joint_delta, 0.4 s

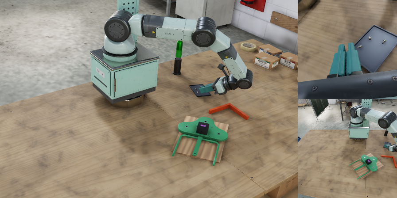R joints -43 82 17 64 5 91 23, 195 340 808, -75 -41 -51, -48 88 0, 6. Camera 1353 -860 1736, -68 51 -52, 57 82 5

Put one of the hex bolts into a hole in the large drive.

R563336463734450277457494
